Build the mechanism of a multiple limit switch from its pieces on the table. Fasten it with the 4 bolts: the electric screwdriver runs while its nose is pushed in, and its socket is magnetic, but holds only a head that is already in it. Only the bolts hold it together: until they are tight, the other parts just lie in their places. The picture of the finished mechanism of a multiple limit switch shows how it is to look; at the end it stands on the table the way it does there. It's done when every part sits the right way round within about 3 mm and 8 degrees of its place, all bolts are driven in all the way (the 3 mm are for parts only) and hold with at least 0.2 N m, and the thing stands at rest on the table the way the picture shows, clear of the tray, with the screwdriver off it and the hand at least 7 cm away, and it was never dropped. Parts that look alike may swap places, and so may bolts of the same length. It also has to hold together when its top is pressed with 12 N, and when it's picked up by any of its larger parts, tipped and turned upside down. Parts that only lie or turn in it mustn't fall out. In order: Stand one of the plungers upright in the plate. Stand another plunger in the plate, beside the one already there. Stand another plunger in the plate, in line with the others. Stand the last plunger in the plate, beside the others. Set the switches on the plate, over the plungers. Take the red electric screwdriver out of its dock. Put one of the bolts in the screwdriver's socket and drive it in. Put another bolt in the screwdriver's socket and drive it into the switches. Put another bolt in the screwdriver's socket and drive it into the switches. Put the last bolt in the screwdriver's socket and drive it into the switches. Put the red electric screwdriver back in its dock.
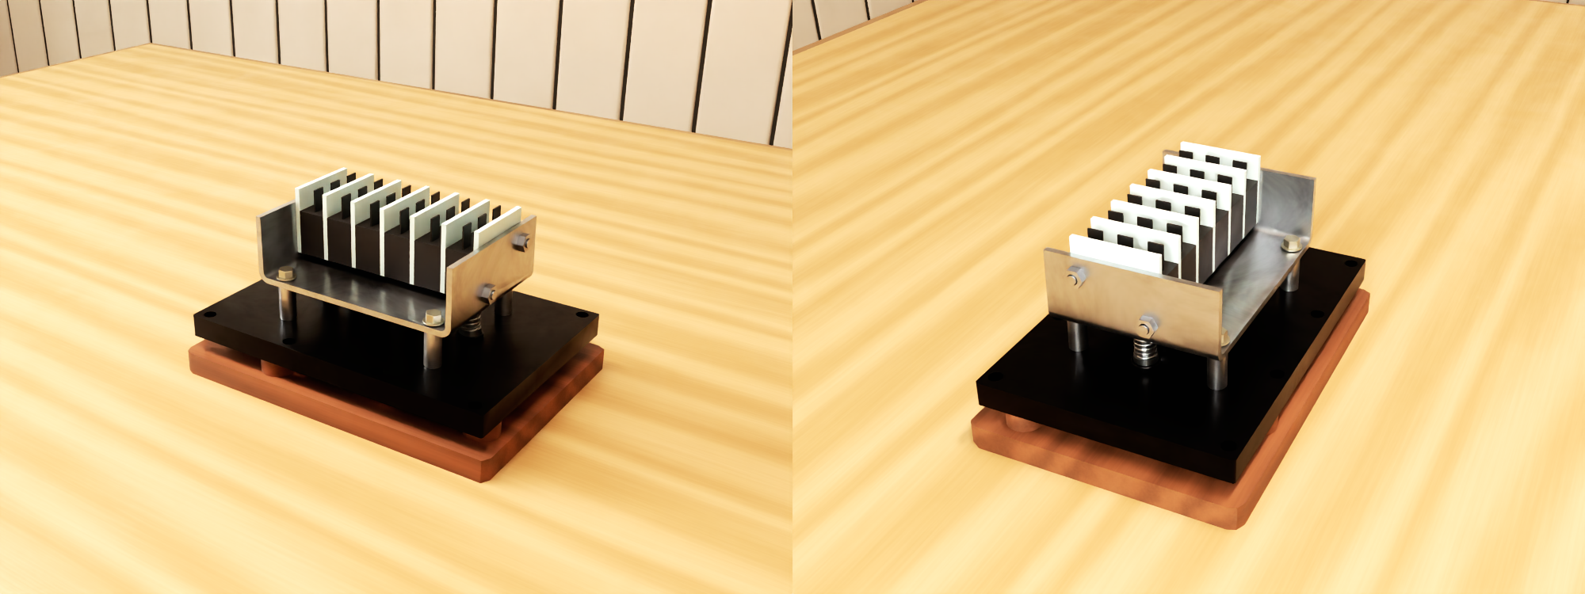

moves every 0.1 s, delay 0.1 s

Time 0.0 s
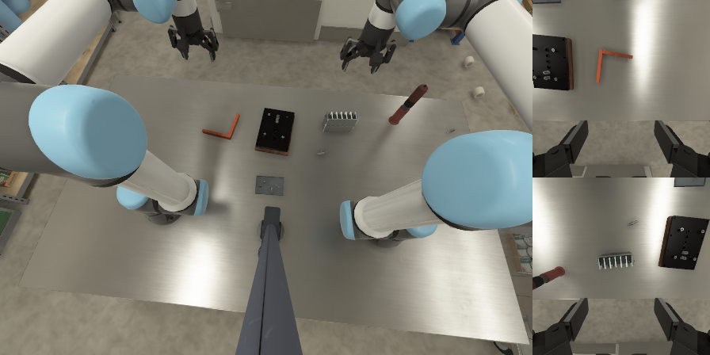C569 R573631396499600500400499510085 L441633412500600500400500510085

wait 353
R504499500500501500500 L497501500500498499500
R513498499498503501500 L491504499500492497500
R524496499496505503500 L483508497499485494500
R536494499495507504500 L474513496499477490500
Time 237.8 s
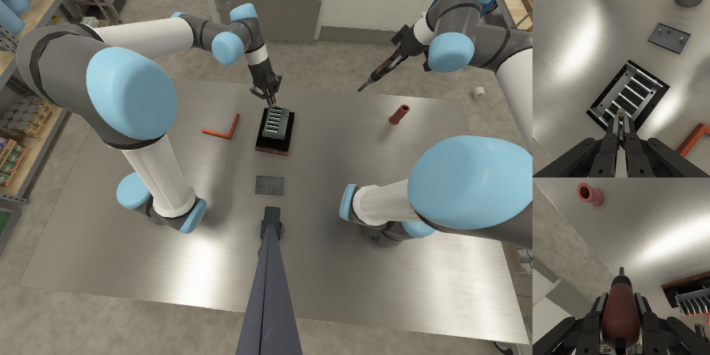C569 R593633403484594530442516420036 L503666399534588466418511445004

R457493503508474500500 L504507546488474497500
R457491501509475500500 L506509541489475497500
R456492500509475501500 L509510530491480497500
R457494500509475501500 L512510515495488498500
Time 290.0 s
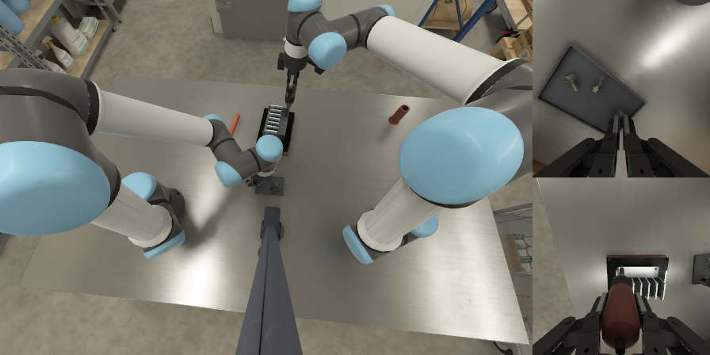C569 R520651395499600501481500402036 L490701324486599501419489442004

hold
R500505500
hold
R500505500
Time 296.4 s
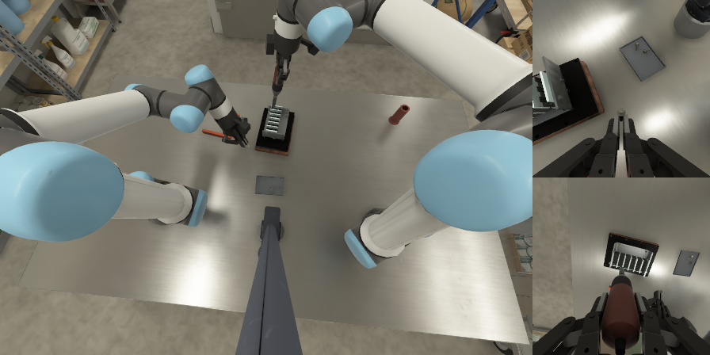C569 R504628387487599507513508401036 L474679361545585474447503415004

R461482482506477509500 L481489548488486481500
R466487484505480507500 L482489545489486481500
R473494489503485505500 L484490541489487482500
R482501493502491504500 L492492531491490486500
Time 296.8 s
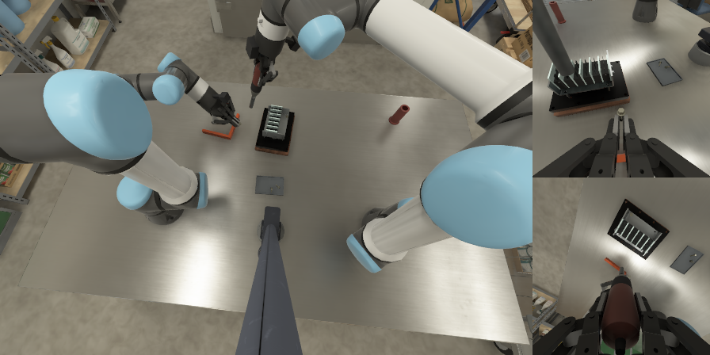C569 R490623381475596508540518410036 L467674381573564474466500406004

R490507497 L504496518494494491500
R496506499 L511499506497497495500
L513500499
R500499500 L510500498500499499500
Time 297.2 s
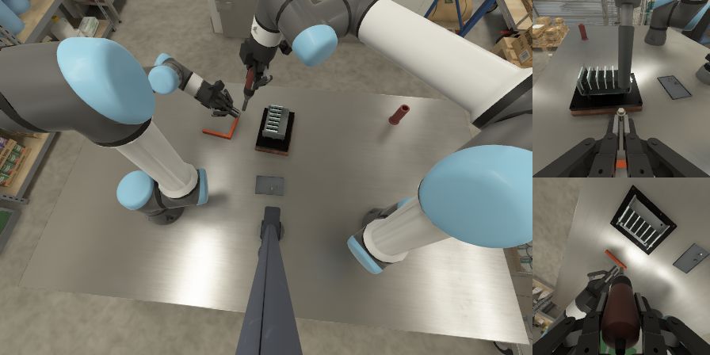C569 R487625380473596508542519412036 L470673385580555475472497404004

hold
hold
hold
hold
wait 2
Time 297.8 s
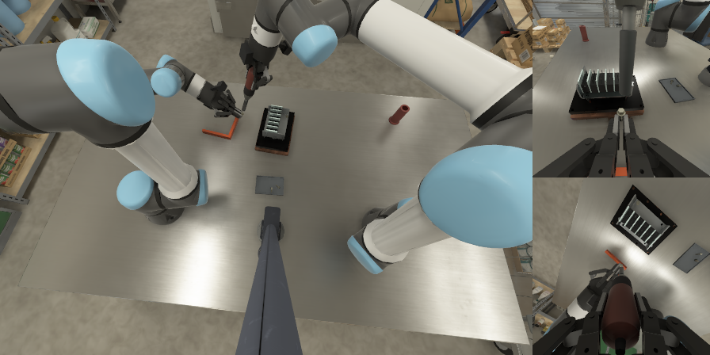C569 R487626380473596508542519411036 L471673385580555475472497404004

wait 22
R499504502
R498510503
R497514503
R497512502
R497509501
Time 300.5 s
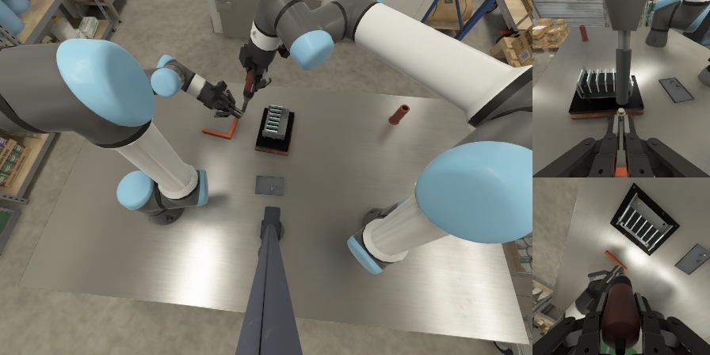C569 R486630381473596508542519411036 L471673385580555475472497404004

R498505501
R499502501499504501500
R500501500498509501500
R500501500496514502500
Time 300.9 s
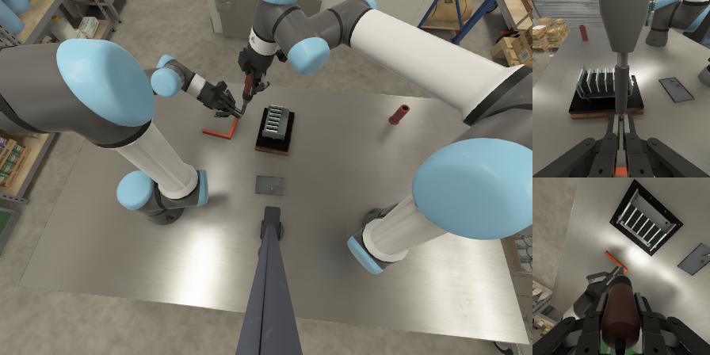C569 R485633381473596508536518409036 L471673385580555475472497404004

R500501500495519502500
R500501500494522502500
R500501500494522502500
R500501500494522502500
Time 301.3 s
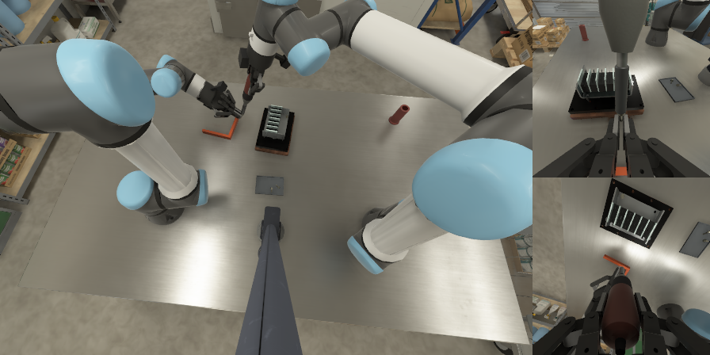C569 R485633381473596508510511401036 L471673385580555475472497404004

R500501500494522502500
R500501500493523503500
R500500501494523503500 L500499500
R500498500494522502500
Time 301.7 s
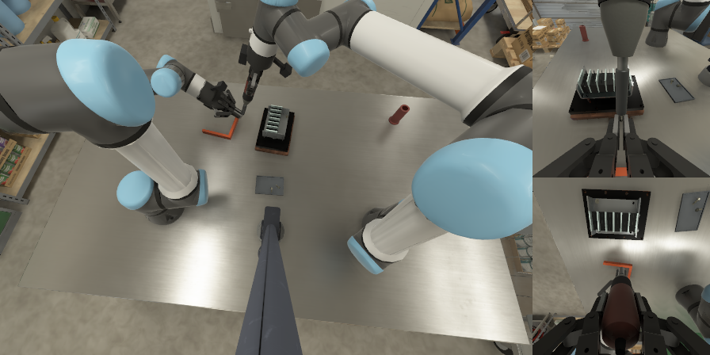C569 R485633381472596508476501403036 L471673385580555475472497404004

R500498500494523502500
R501499500494523503500
R501499500494521502500
R500499500494519502500
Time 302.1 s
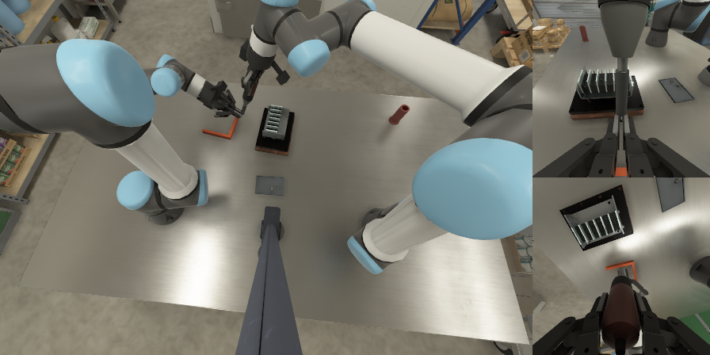C569 R485633381472596508445491417036 L471673385580555475472497404004

R500499500495518502500
R500499500497512501500
hold
hold
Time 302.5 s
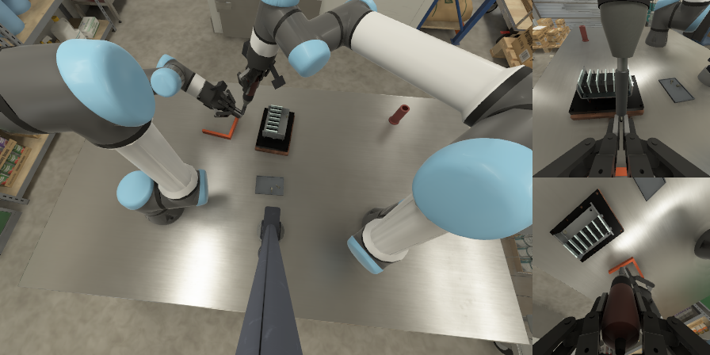C569 R485633381473596508429485431036 L471673385580555475472497404004

hold
hold
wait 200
L500501500500500500514
L500501500500500500512
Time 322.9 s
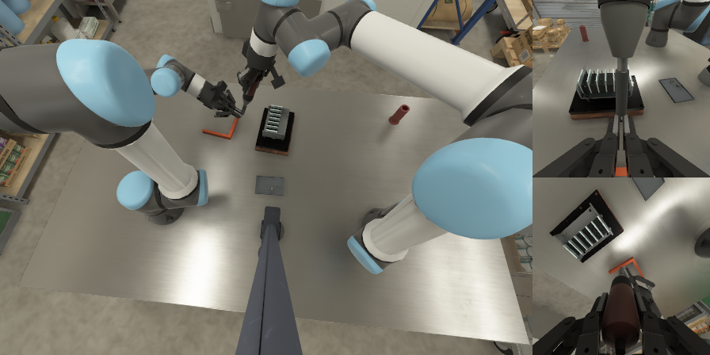C569 R485633381473596508429485431036 L471673385580555475472497404004

hold
hold
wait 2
L499499500
L493495501
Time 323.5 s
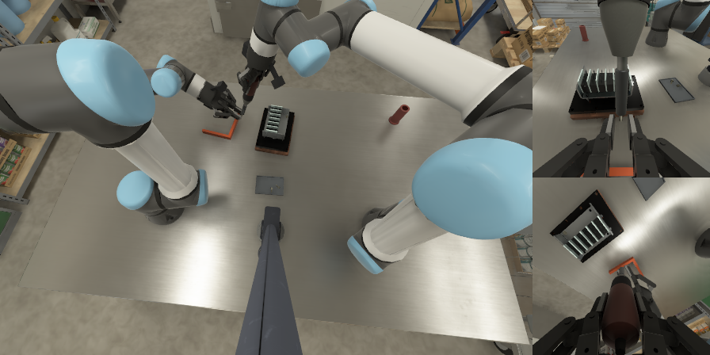C569 R485633381473596508429486431036 L471673385580555475472497404018

L486490503501501500500
L484490499505507499500
L485493492511515498500
L489495487516522497500
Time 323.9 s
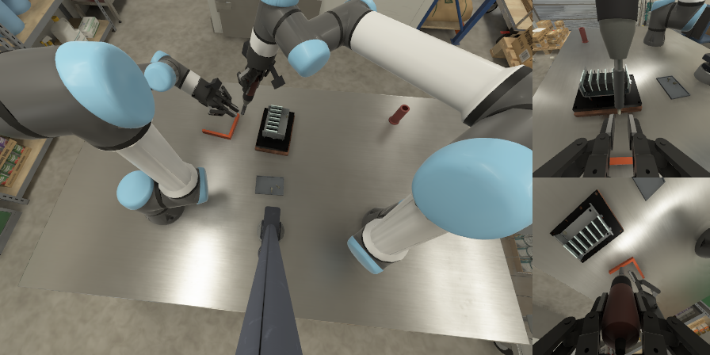C569 R485633381473596508429486431036 L464669384578556472463506407018

L491497483519527497500
L494499481520528497500
L495499480521529496500
L496501480520529495500
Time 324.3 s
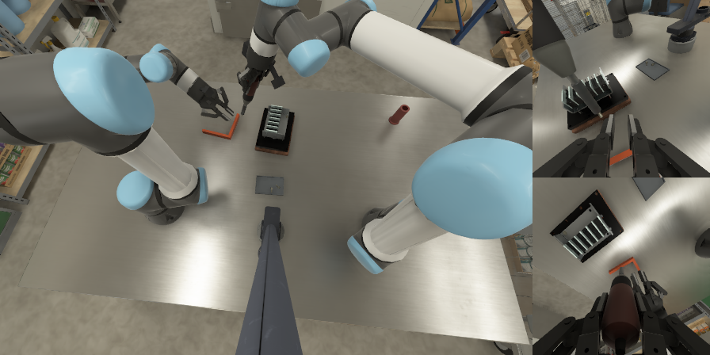C569 R485633381473596508429486431036 L462668378569561462435530430018

L496502481519529495500
L498502481519529495500
L500501481518528495506
L501501480518529494500
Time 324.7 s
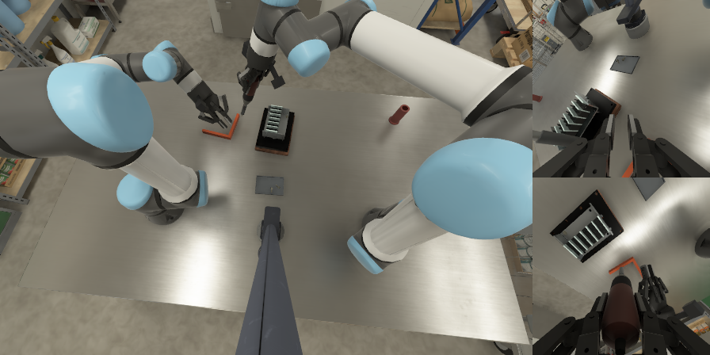C569 R485633381473596508429486431036 L460669369556569454418551475018

L502502480517529493500
L503502481516529493500
L504503481515530493500
L505503480515531492500
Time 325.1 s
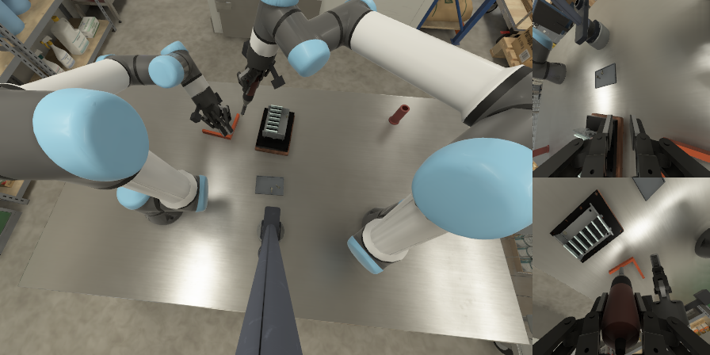C569 R485633381473596508429486431036 L461670361543576451424559525024

L507503480514530492500
L509503480514530492500
L510504480513530492500
R502492499 L512504480513530492500
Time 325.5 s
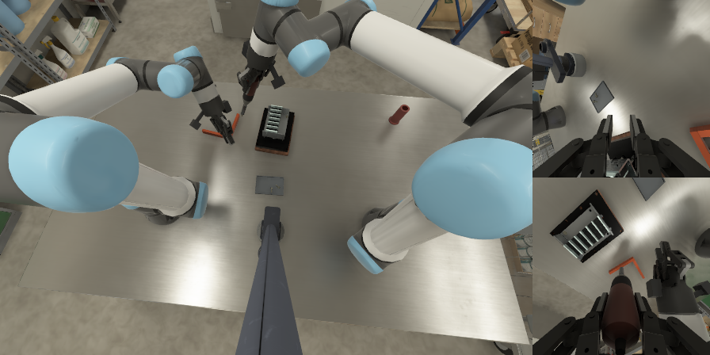C569 R485633381473596508429486431036 L465671352530582451453557567024

R504484497 L513504479512531491500
R511480496500498500500 L514505479511531491500
R519483495500496498500 L516507479511531492500
R530485495500492496500 L518507480510531492500
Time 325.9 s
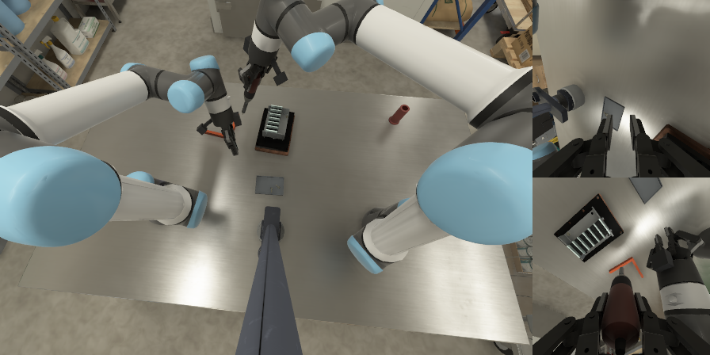C569 R489627380473596508430486430036 L471674343518587455497547588024

R541486495500489495500 L520506481510532492500
R543489494500485493500 L520506481509532492500
R538493492500482491500 L520507481509531492500
R522499492500480489500 L521508480508531492500
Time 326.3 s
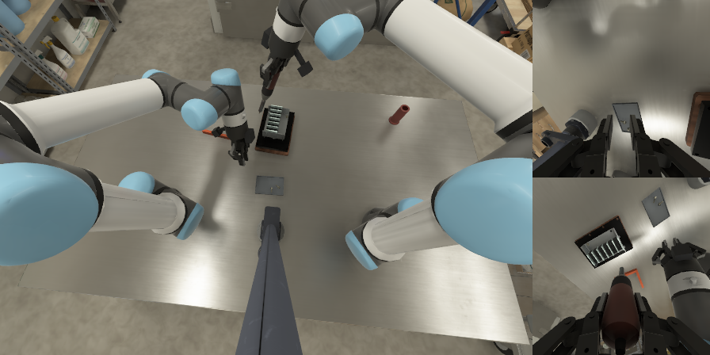C569 R505623377480598504444492418036 L479677334507592461545532583024

R503505493501478489500 L522507479508532492500
R483512495500479490500 L524507479508533492500
R469516498500482492500 L527508480507533492500
R470521500500487494500 L528509480507532493500
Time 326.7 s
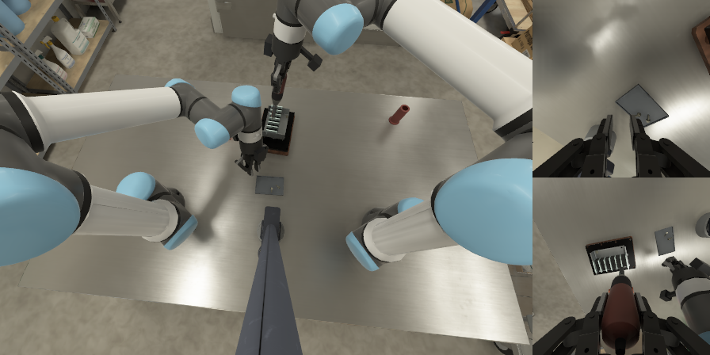C569 R504626375494600500470499405036 L489680325501596470583516554024

R477525499500492496500 L528510479507532493500
R488527499500496499500 L524514481506529494500
R496527498 L520519485505524495500
R500521499 L513522490503515496500
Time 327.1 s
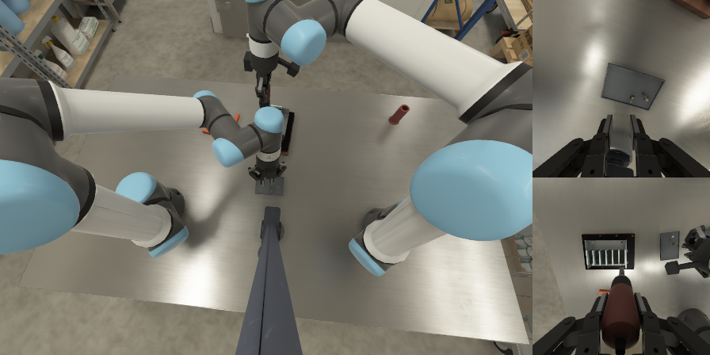C569 R496637375499600500481500402036 L500686317497598480599505512024

R501515500 L507524493501509497500
R501507500 L503521497
R500502500 L501516499
L499508500500500499500
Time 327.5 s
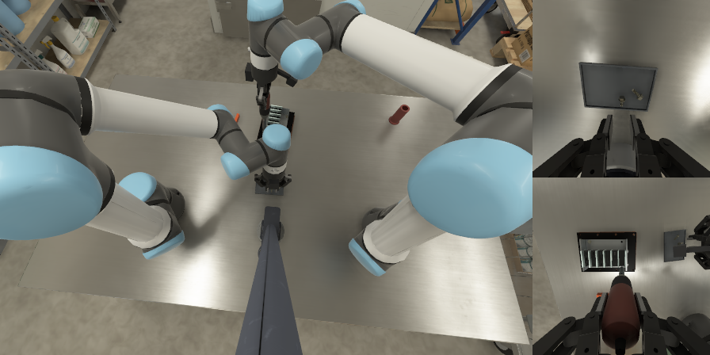C569 R496643374499600500481500402036 L503695314498598482600502500024

L499503500
hold
hold
hold
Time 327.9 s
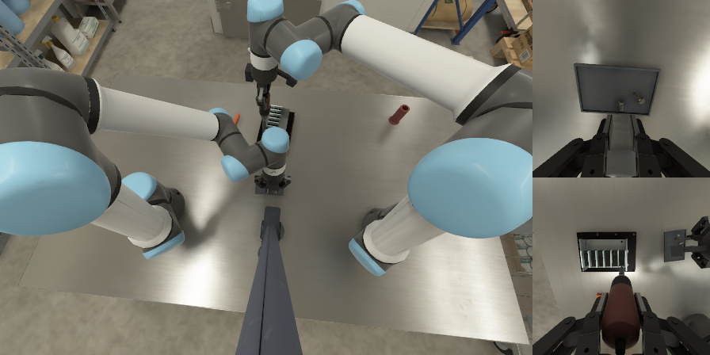C569 R496643374499600500481500402036 L503696314498598483600502499024

hold
hold
hold
hold
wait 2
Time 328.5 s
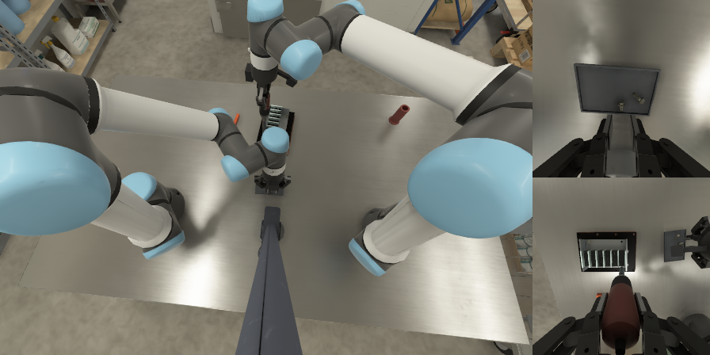C569 R496643374499600500481500402036 L503696314498598483600502500024

hold
hold
hold
hold
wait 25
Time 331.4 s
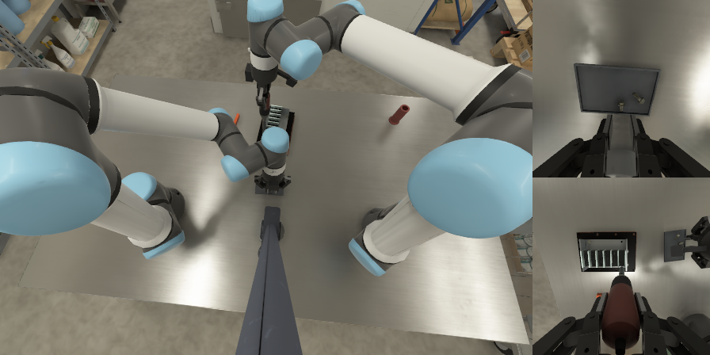C569 R496643374499600500481500402036 L503696314498598483600502500024

hold
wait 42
L500500500500500500486
L500502500
L500504501
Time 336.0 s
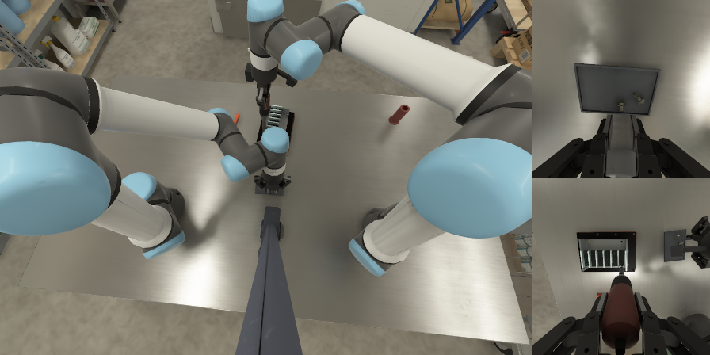C569 R496643374499600500481500402036 L503696314498598483600501500009

L500505501
L500505501
L500506501
L500506500
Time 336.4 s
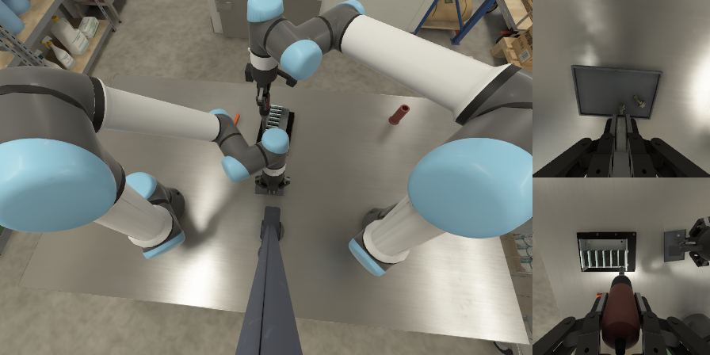C569 R496643374499600500481500402036 L503698315498598482600502500010

L500506500
L500506500
L500505500
hold
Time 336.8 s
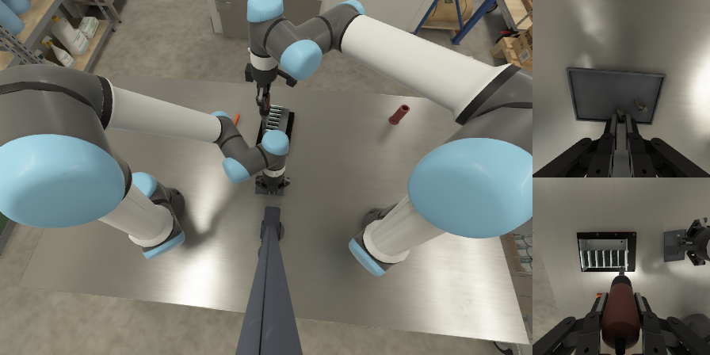C569 R496643374499600500481500402036 L503701315498598482600502500010

L500501500500500500495
L500501500500500500495
hold
hold
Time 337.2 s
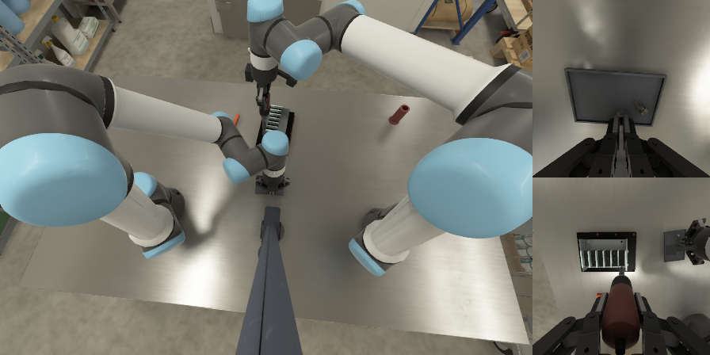C569 R496643374499600500481500402036 L503701315498598482600502500004

hold
hold
hold
hold
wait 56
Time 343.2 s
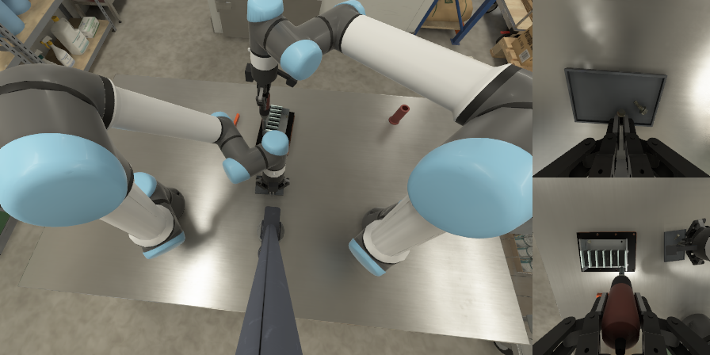C569 R496643374499600500481500402036 L503701315498598482600502500004

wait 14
R501502500
R501504500
R501505500
R501504500
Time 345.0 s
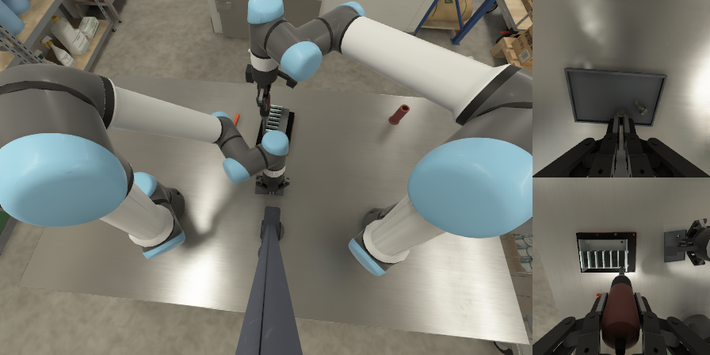C569 R496645374499600500481500402036 L503701315498598482600502500004

R501504500
R500504500
R500504500
R500503499
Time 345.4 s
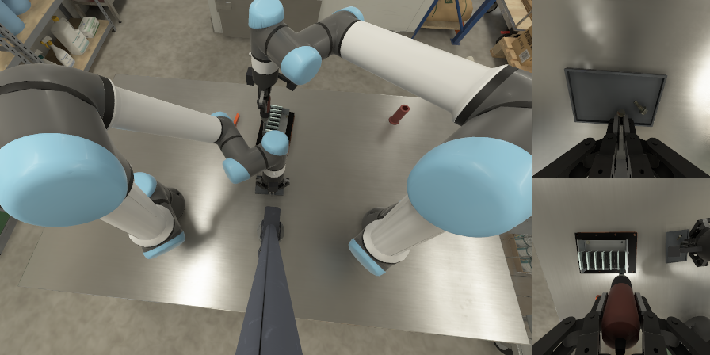C569 R497647374499600500481500402036 L503701315498598482600502500004

R500503500
R500504500
R500504500
R500503500
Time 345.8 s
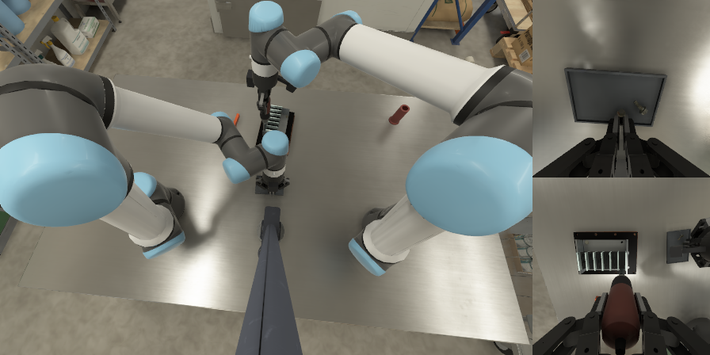C569 R497649374499600500481500402036 L503701315498598482600502500004

R500502500
R500499500 L500500500
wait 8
R500500500
R500502500
R500504500
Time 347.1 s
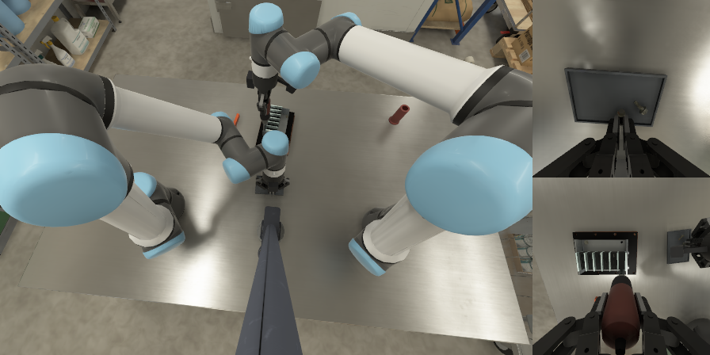C569 R497649374499600500481500402036 L503701315498598482600502500004

R500505500
R500504500
R500504500
R500505500
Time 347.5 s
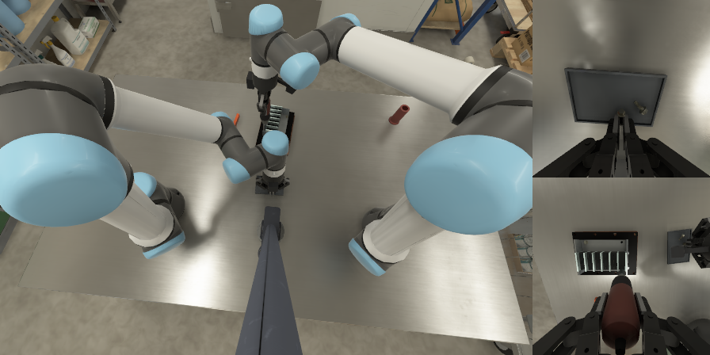C569 R497650374499600500481500402036 L503701315498598482600502500004

hold
R500505500
hold
R500505500
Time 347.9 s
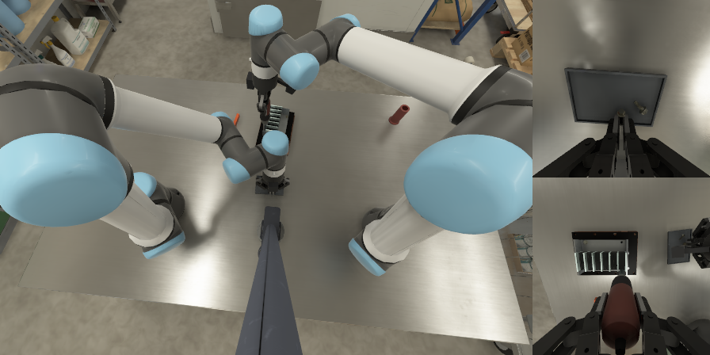C569 R496650374499600500481500402036 L503701315498598482600502500004

hold
R500505500
hold
R500506500
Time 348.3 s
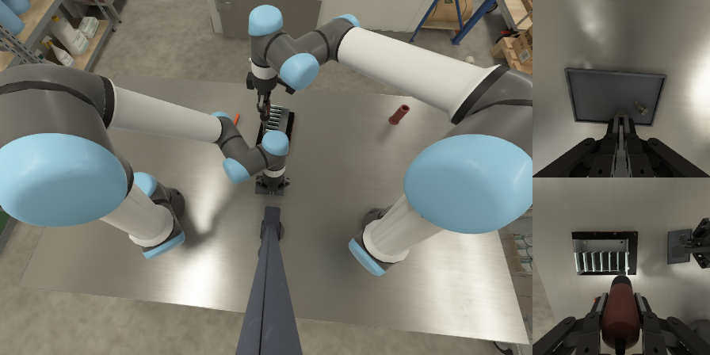C569 R496651374499600500481500402036 L503701315498598482600502500004

hold
hold
hold
hold
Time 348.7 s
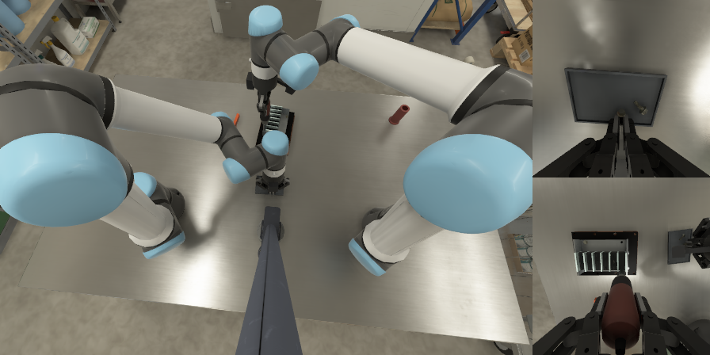C569 R496651374499600500481500402036 L503701315498598482600502500004

hold
hold
hold
hold
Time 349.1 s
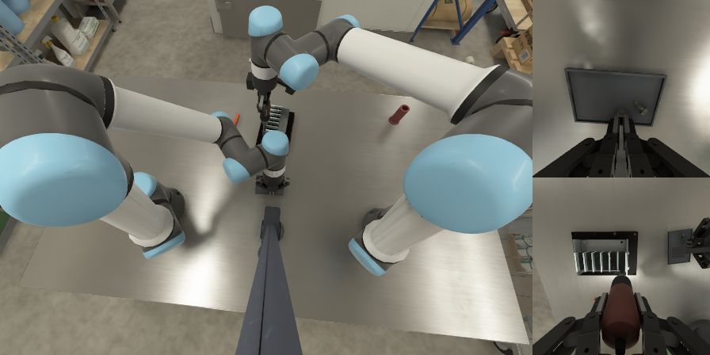C569 R496651374499600500481500402036 L503701315498598482600502500004

R501505500
hold
R500505500
R500505500
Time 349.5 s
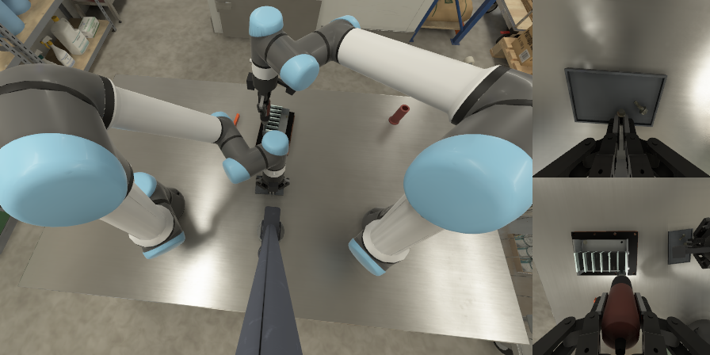C569 R496651374499600500481500402036 L503701315498598482600502500004

R500506500
hold
hold
hold
